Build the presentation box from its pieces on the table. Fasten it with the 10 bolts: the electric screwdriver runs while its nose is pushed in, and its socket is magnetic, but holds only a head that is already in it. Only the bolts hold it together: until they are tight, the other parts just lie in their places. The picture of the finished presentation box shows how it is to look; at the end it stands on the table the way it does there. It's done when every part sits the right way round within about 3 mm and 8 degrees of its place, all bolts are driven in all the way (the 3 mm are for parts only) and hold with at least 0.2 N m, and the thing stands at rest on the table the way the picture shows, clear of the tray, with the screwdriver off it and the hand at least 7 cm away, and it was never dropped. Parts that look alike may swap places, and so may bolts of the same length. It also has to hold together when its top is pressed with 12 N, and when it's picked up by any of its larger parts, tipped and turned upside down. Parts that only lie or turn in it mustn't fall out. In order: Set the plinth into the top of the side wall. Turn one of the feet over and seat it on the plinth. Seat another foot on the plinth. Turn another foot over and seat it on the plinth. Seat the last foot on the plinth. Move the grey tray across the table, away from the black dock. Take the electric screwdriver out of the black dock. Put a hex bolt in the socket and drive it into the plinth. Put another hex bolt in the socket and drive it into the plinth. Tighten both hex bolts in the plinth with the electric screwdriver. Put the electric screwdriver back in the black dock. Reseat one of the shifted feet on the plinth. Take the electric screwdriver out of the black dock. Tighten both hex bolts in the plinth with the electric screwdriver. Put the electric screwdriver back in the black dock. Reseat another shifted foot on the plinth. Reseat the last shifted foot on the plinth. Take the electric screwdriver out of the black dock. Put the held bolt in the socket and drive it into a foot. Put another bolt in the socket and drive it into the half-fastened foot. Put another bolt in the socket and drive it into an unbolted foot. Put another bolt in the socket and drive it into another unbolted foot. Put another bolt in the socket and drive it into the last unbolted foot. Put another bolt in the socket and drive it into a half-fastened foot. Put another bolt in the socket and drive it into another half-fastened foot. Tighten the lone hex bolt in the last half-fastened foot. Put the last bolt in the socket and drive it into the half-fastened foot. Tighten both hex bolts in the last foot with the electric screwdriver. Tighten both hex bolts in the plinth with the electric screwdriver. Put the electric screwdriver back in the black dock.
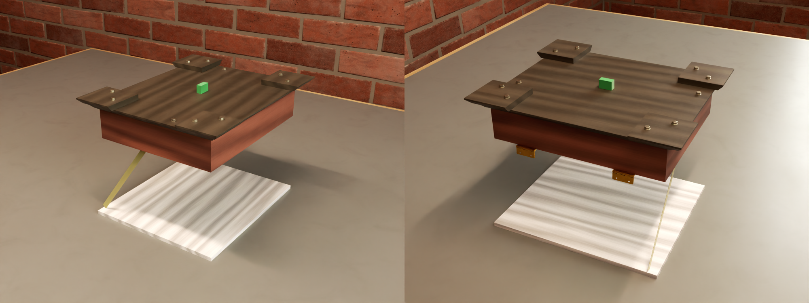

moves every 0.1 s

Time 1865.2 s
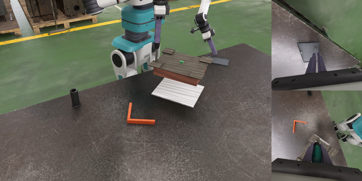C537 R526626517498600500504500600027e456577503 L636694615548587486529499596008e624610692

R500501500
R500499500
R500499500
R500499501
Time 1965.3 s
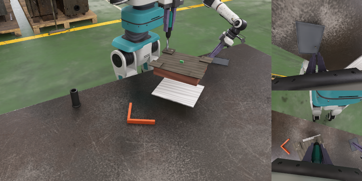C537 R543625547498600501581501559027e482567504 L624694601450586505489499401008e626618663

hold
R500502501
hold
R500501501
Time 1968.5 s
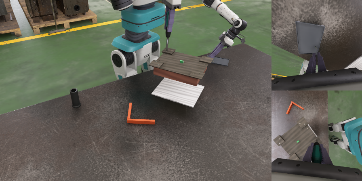C537 R542624547497600500470500595027e485572503 L624694601450586505489499401008e625618663

R500502500
hold
hold
hold
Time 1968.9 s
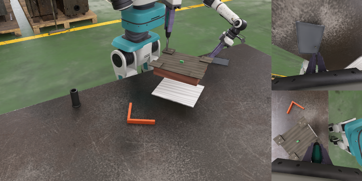C537 R542625547497600499469500595027e485572503 L624694601450586505489499401008e625618663

R500500500
R500499500
R500498500
R500497500
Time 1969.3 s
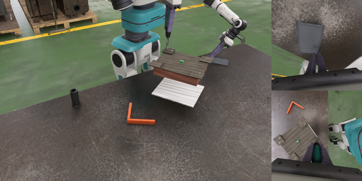C537 R542624547497600499469500595027e485572503 L624694601450586505489499401008e625618663

hold
hold
R499499500
hold
hold
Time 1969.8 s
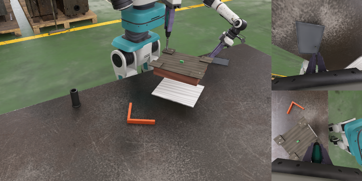C537 R542624547497600499469500595027e485572503 L624694601450586505489499401008e625618663

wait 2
R500500500
R500501499
R500503499500503500500
R500502500500512500500
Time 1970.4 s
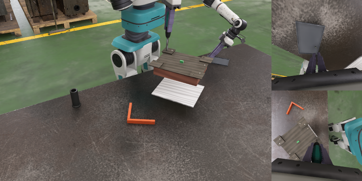C537 R542624547497600500473500596027e484572503 L624694601450586505489499401008e625618663

R500501501500521500500
R500502501500525500500e497495500
R499502501500525500500
R499502501500525500500
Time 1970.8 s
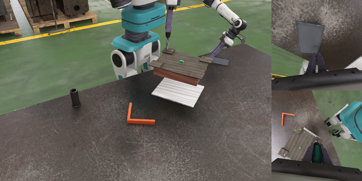C537 R542625547498600500510500599027e484570503 L624694601450586505489499401008e625618663

R499502501500525500500
R499502500500525500500
R500502500501525501500
R500502500501525501500e497496501
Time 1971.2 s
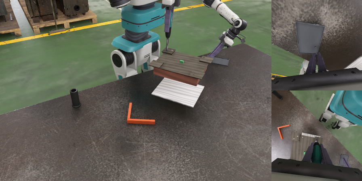C537 R542625547498600501547500588027e483569503 L624694601450586505489499401008e625618663

R499502500500525500500
R499501501500525500500
R500502501500524500500
R500503501500519501500
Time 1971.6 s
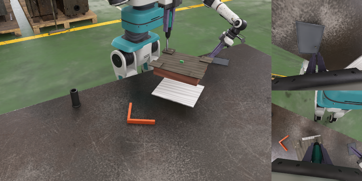C537 R542625547499600501575500566027e481568504 L624694601450586505489499401008e626618663

R499502501501514501500
R499502500501507500500
hold
hold
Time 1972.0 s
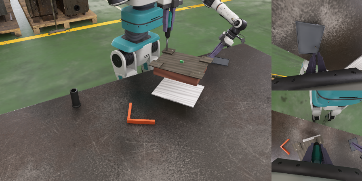C537 R542625547499600502581499559027e481567504 L624694601450586505489499401008e626618663

hold
hold
R500500501
R500499501
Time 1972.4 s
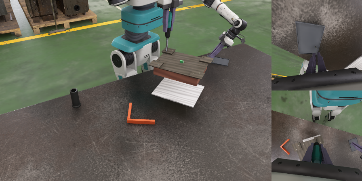C537 R542625547499600502581500559027e481567504 L624694601450586505489499401008e626618663

R500497501
R499496501
R500495501
hold
